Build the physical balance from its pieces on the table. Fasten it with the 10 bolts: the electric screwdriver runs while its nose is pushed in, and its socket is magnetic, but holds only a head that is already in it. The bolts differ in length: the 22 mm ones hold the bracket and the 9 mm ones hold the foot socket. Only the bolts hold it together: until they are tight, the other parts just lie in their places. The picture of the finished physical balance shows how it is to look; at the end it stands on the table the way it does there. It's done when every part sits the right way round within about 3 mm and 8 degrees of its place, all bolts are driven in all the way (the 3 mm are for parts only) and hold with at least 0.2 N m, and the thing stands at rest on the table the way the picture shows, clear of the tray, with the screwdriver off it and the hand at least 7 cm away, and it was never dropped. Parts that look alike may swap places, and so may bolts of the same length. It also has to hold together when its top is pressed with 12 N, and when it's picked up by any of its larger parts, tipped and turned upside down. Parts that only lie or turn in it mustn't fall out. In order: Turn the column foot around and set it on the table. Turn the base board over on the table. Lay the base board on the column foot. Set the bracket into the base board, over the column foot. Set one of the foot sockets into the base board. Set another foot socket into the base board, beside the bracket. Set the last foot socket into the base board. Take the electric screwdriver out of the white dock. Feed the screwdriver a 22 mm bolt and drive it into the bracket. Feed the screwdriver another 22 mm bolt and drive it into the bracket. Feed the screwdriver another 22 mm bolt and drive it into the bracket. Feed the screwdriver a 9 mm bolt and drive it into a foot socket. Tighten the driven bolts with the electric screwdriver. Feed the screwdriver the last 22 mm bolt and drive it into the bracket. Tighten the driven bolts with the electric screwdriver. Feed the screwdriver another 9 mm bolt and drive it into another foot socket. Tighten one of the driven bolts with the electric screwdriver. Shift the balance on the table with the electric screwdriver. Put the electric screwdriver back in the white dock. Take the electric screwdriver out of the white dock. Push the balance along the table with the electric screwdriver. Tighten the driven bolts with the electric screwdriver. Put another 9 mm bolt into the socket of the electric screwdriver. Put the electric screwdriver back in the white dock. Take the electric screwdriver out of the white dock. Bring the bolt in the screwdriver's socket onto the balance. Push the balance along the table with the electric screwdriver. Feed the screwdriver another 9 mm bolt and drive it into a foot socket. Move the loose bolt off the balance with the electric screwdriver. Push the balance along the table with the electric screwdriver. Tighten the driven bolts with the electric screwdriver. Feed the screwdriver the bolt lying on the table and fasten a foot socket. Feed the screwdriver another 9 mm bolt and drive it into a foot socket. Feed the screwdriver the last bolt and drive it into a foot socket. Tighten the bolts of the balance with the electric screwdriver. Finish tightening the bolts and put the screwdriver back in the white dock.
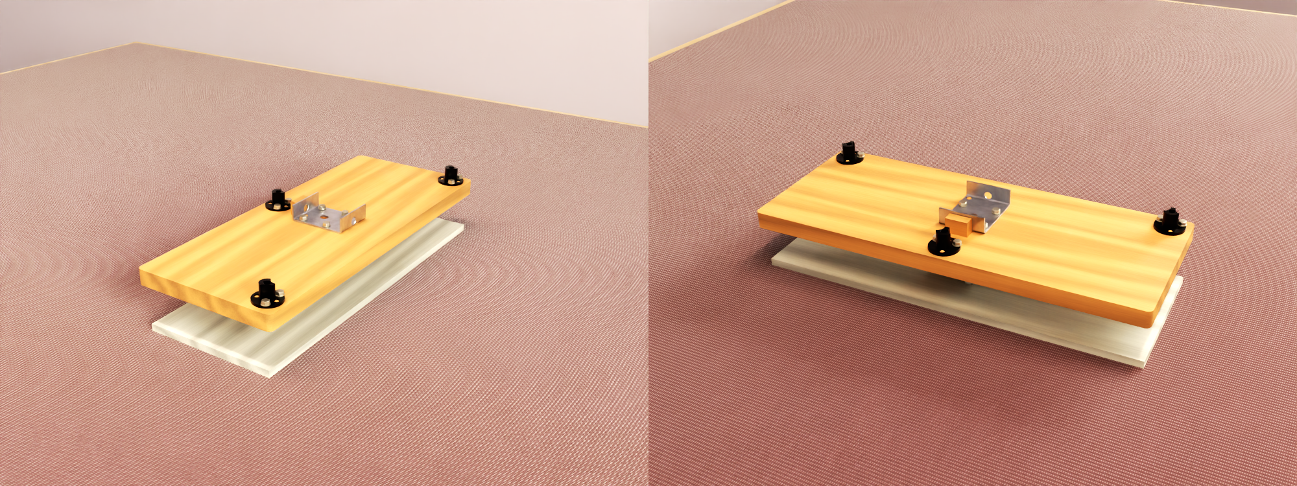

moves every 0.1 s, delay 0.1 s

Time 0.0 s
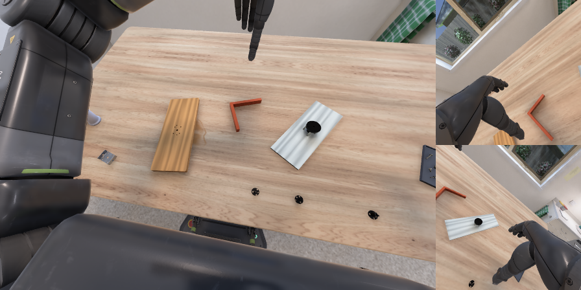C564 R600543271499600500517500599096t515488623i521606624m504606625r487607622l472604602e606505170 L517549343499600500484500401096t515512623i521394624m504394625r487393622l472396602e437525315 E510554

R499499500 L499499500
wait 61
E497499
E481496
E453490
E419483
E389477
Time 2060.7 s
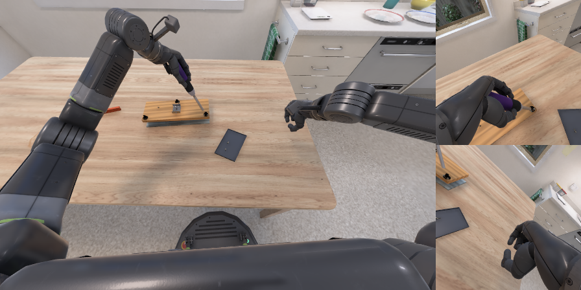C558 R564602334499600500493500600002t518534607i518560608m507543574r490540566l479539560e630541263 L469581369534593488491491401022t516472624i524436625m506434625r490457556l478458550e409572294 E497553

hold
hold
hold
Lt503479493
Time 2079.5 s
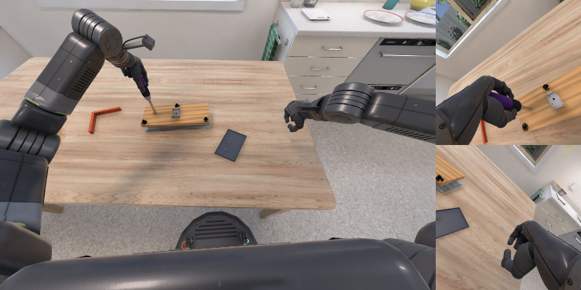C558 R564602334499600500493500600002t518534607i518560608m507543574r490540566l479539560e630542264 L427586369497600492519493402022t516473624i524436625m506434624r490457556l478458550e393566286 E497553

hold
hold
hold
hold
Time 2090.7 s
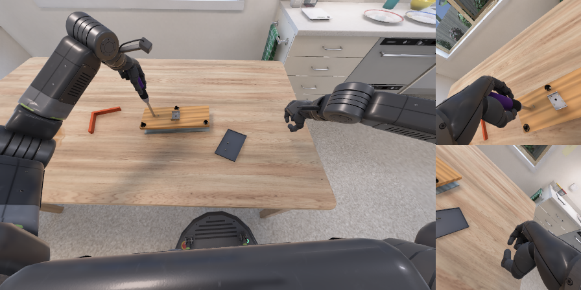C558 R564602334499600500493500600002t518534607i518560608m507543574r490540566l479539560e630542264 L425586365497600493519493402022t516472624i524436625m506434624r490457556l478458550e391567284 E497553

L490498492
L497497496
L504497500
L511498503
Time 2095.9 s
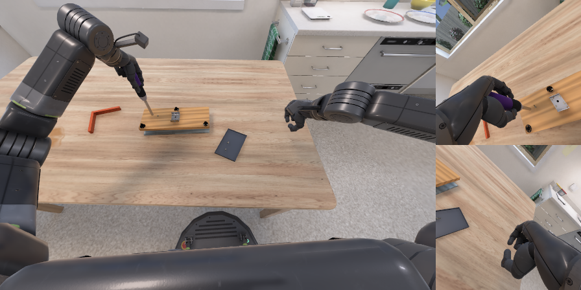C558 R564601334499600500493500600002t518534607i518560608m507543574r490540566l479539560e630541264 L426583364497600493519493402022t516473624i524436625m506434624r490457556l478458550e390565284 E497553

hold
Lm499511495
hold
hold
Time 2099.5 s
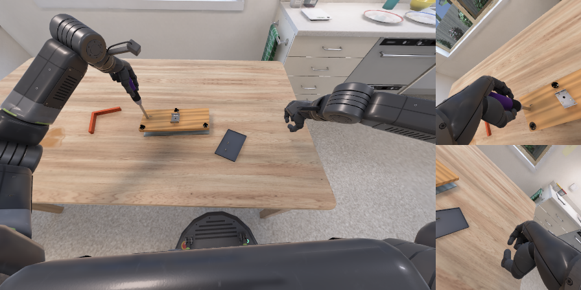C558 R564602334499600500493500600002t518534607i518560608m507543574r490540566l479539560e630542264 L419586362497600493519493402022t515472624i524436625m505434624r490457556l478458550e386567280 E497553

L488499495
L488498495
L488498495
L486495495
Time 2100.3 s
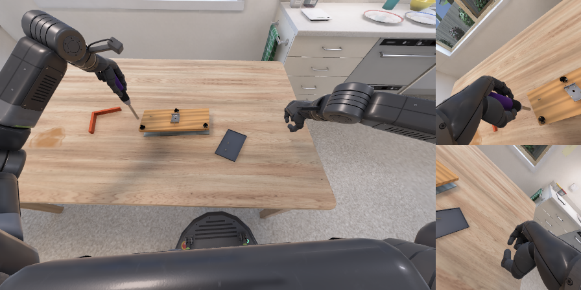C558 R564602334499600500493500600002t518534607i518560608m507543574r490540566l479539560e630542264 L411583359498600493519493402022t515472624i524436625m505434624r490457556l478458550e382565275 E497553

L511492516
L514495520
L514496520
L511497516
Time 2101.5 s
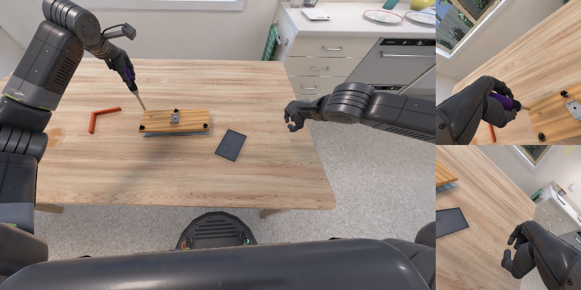C558 R564602334499600500493500600002t518534607i518560608m507543574r490540566l479539560e630542264 L417580370497600493519493402022t515472624i524436625m505434624r490457556l478458550e390563285 E497553

hold
hold
hold
hold
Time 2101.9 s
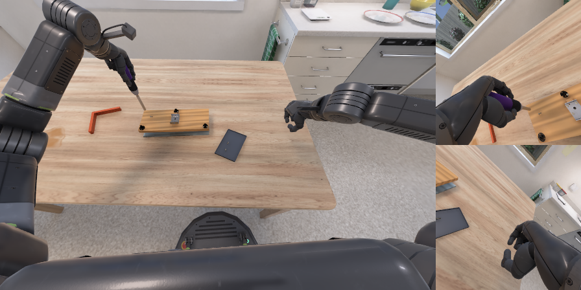C558 R564602334499600500493500600002t518534607i518560608m507543574r490540566l479539560e630542264 L417580370497600493519493402022t515472624i524436625m505434624r490457556l478458550e390563285 E497553

Lm501510496
hold
hold
hold
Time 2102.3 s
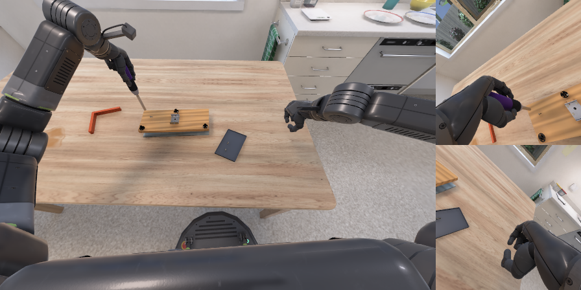C558 R564602334499600500493500600002t518534607i518560608m507543574r490540566l479539560e630542264 L417580370497600493519493402022t515472624i524436625m506434624r490457556l478458550e390563285 E497553

hold
hold
hold
hold
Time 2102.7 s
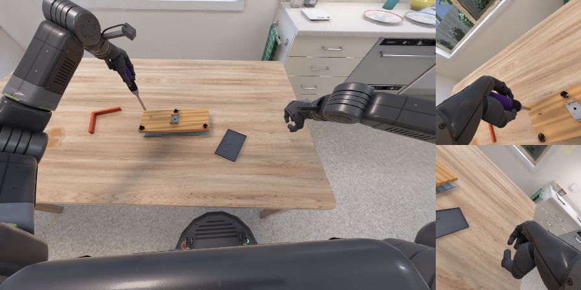C558 R564602334499600500493500600002t518534607i518560608m507543574r490540566l479539560e630542264 L417580370497600493519493402022t515472624i524436625m506434624r490457556l478458550e390563285 E497553

hold
hold
hold
hold
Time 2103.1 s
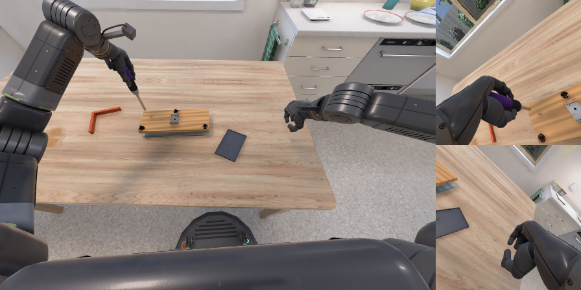C558 R564602334499600500493500600002t518534607i518560608m507543574r490540566l479539560e630542264 L417580370497600493519493402022t515472624i524436625m506434624r490457556l478458550e390563285 E497553

hold
hold
hold
hold
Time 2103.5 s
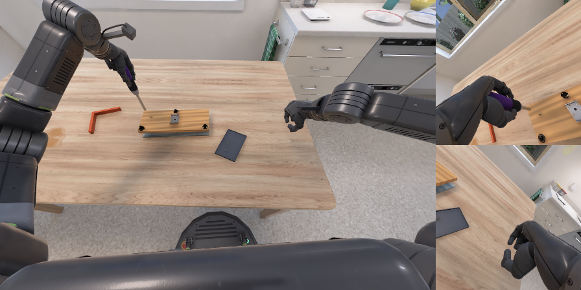C558 R564602334499600500493500600002t518534607i518560608m507543574r490540566l479539560e630542264 L417580370497600493519493402022t515472624i524436625m506434624r490457556l478458550e390563285 E497553

hold
hold
hold
hold
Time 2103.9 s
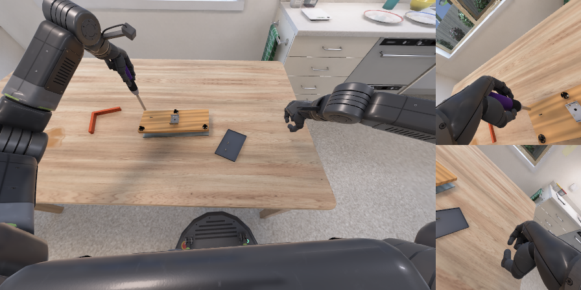C558 R564602334499600500493500600002t518534607i518560608m507543574r490540566l479539560e630542264 L417580370497600493519493402022t515472624i524436625m506434624r490457556l478458550e390563285 E497553

hold
hold
hold
hold
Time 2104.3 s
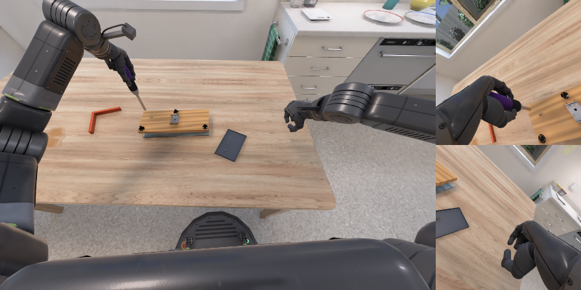C558 R564602334499600500493500600002t518534607i518560608m507543574r490540566l479539560e630542264 L417580370497600493519493402022t515472624i524436625m506434624r490457556l478458550e390563285 E497553

hold
hold
hold
hold
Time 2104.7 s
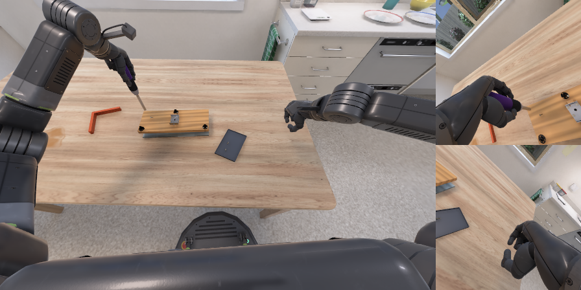C558 R564602334499600500493500600002t518534607i518560608m507543574r490540566l479539560e630542264 L417580370497600493519493402022t515472624i524436625m506434624r490457556l478458550e390563285 E497553

hold
hold
hold
hold
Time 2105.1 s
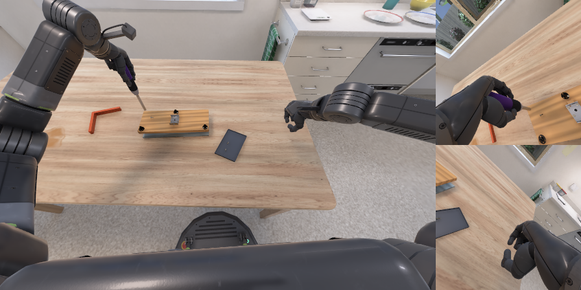C558 R564602334499600500493500600002t518534607i518560608m507543574r490540566l479539560e630542264 L417580370497600493519493402022t515472624i524436625m506434624r490457556l478458550e390563285 E497553

hold
L503498498t501479493
L507498496
L512499494
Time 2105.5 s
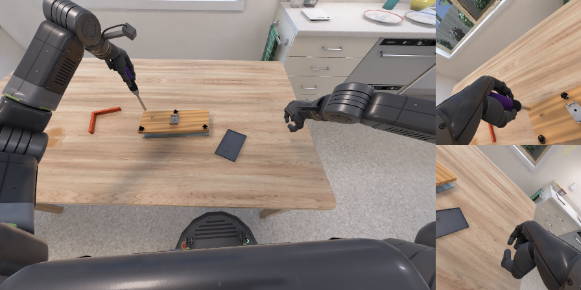C558 R564602334499600500493500600002t518534607i518560608m507543574r490540566l479539560e630542264 L418580369497600493519493402022t515472624i524436625m506434624r490457556l478458550e390563285 E497553

L515499493
L513500493
L508503495
L503506497
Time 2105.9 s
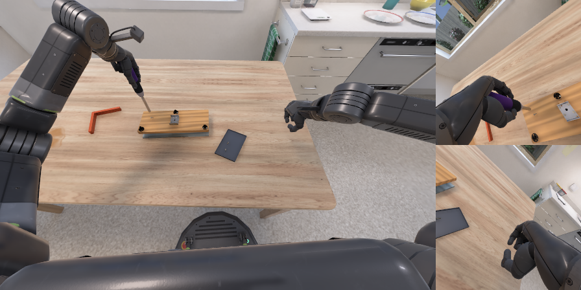C558 R564602334499600500493500600002t518534607i518560608m507543574r490540566l479539560e630542264 L423581367497600493519493402022t515472624i524436625m506434624r490457556l478458550e391564285 E497553

L500507498
L499507497
L499507497
L500504495
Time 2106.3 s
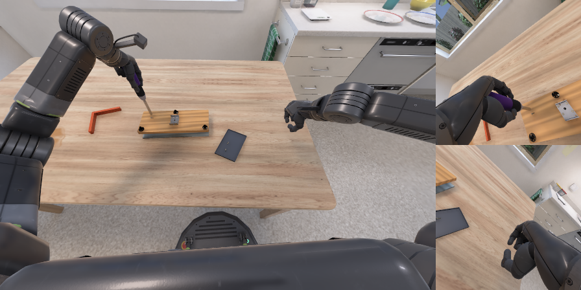C558 R564602334499600500493500600002t518534607i518560608m507543574r490540566l479539560e630542264 L423585366497600493519493402022t515472624i524436625m506434624r490457556l478458550e391566284 E497553

L500502493
L501500490e494499495
L501499489
L501497488
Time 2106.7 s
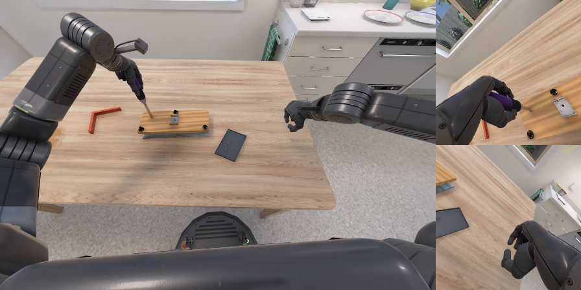C558 R564602334499600500493500600002t518534607i518560608m507543574r490540566l479539560e630542264 L424586364497600493519493402022t515472624i524436625m506434624r490457556l478458550e389567282 E497553

L500498488
L500498488
L500499488t502479493
L501498488
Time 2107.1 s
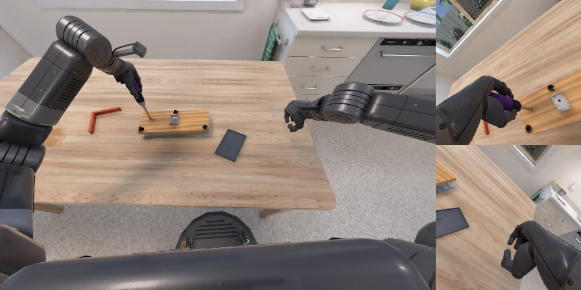C558 R564602334499600500493500600002t518534607i518560608m507543574r490540566l479539560e630542264 L424586359497600493519494402022t516472624i524436625m506434624r490457556l478458550e386567279 E497553

L501498488
L501497489
L501497488
L501497488t501479493
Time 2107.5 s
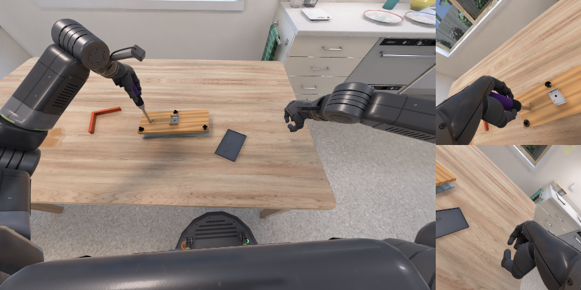C558 R564602334499600500493500600002t518534607i518560608m507543574r490540566l479539560e630542264 L424586355497600493519494402022t516472624i524436625m506434624r490457556l478458550e385568278 E497553

L502498488
L502498489
L501498489
L501498488
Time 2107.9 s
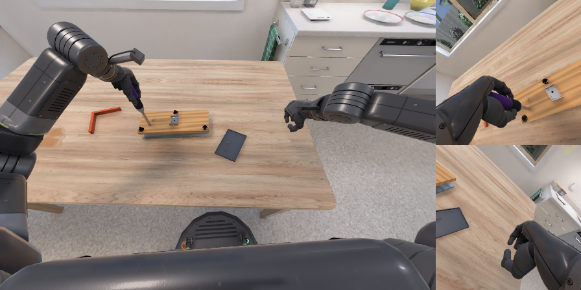C558 R564602334499600500493500600002t518534607i518560608m507543574r490540566l479539560e630542264 L425586351497600493519494402022t516473624i524436625m506434624r490457556l478458550e383568276 E497553

L501498487m499510496
L501498486
L501498485
L501496485
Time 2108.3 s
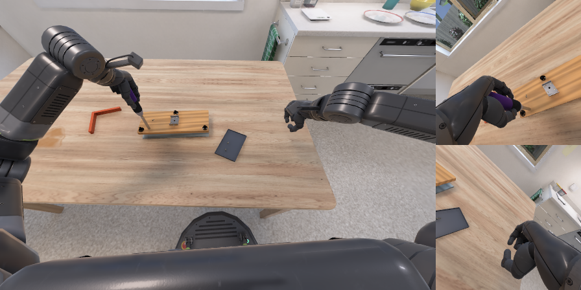C558 R564602334499600500493500600002t518534607i518560608m507543574r490540566l479539560e630542264 L426586345497600493519494402022t516472624i524436625m505434624r490457556l478458550e381569273 E497553

L501492486
L500487490
L499484497
L497486507
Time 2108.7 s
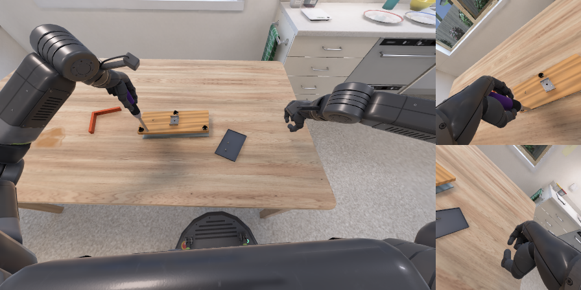C558 R567607338499600500495500600002t518534607i518560608m507543574r490540566l479539560e632546266 L429588348497600493517494402022t516472624i524436625m505434624r490457556l478458550e382573279 E497553

L494491517
L492495524
L490497527
L490498527500500500500
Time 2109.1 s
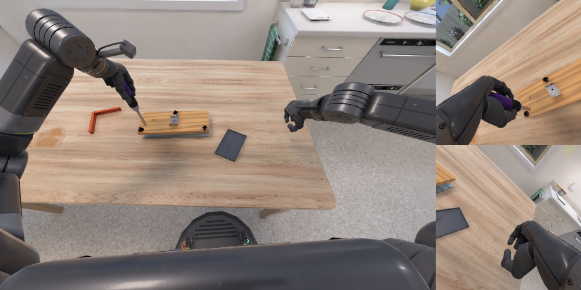C558 R567607338499600500495500600002t518534607i518560608m507543574r490540566l479539560e632546266 L427585355497600492517493402022t516472624i524436625m505434624r490457556l478458550e384571282 E497553

L490498526
L491498526
L491497527e509493512
L492498524
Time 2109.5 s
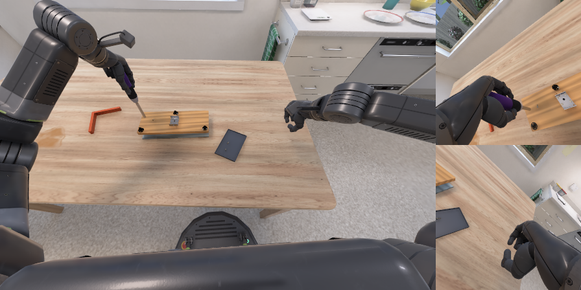C558 R564602334499600500493500600002t518534607i518560608m507543574r490540566l479539560e630542264 L419581360498600492519492402022t516472624i524436625m505434624r490457556l478458550e386565280 E497553

L493497519t500479493
L496498511
L498498504
hold
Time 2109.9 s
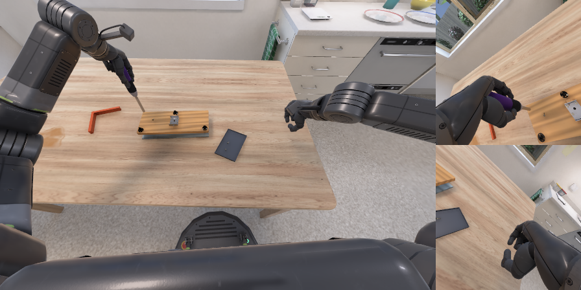C558 R564602334499600500493500600002t518534607i518560608m507543574r490540566l479539560e630541263 L417580367498600492519492402022t515472623i524436625m505434624r490457556l478458550e389563283 E497553

hold
hold
hold
hold
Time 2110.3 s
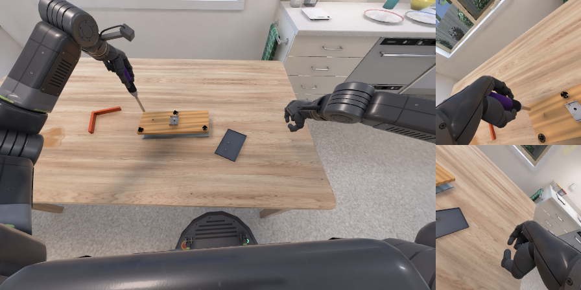C558 R564602334499600500493500600002t518534607i518560608m507543574r490540566l479539560e630541264 L417580367498600492519493402022t515472623i524436625m505434624r490457556l478458550e389563283 E497553

hold
hold
hold
hold
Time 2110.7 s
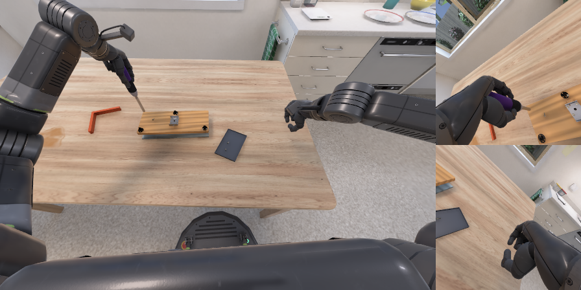C558 R564602334499600500493500600002t518534607i518560608m507543574r490540566l479539560e630541264 L417580367498600492519493402022t515472623i524436625m505434624r490457556l478458550e389563283 E497553

hold
hold
hold
hold
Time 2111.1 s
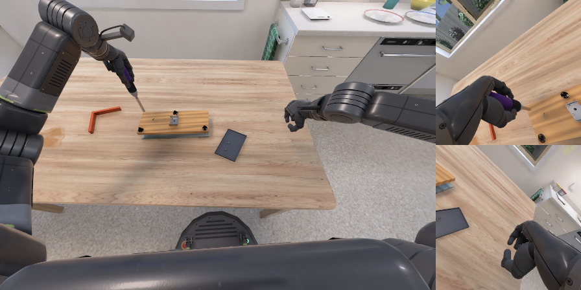C558 R564602334499600500493500600002t518534607i518560608m507543574r490540566l479539560e630541264 L417580367498600492519493402022t515472623i524436625m505434624r490457556l478458550e389563283 E497553

hold
hold
hold
hold
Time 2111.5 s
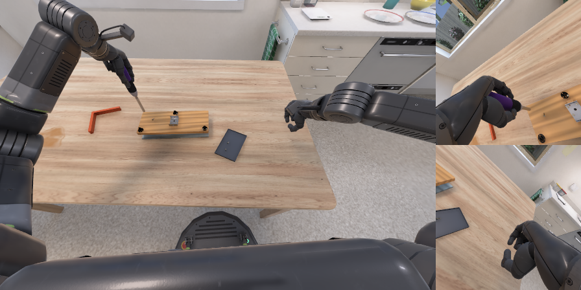C558 R564602334499600500493500600002t518534607i518560608m507543574r490540566l479539560e630541264 L417580367498600492519493402022t515472623i524436625m505434624r490457556l478458550e389563283 E497553

hold
hold
hold
hold
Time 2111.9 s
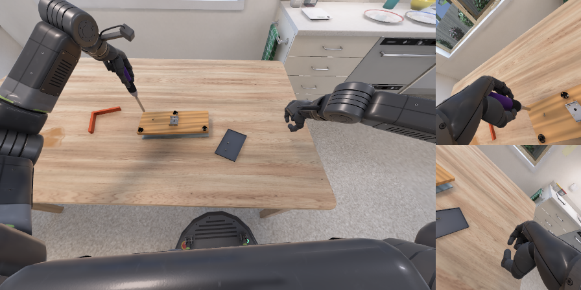C558 R564602334499600500493500600002t518534607i518560608m507543574r490540566l479539560e630541264 L417580367498600492519493402022t515472623i524436625m505434624r490457556l478458550e389563283 E497553

hold
hold
hold
hold
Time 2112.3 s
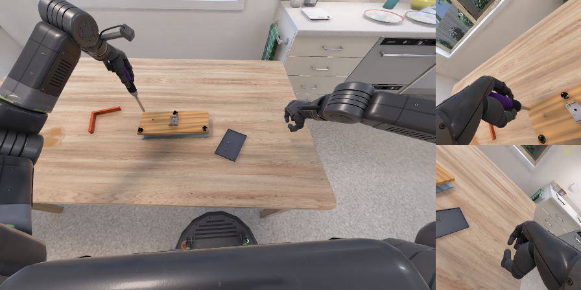C558 R564602334499600500493500600002t518534607i518560608m507543574r490540566l479539560e630541264 L417580367498600492519493402022t515472623i524436625m505434624r490457556l478458550e389563283 E497553

hold
hold
hold
hold
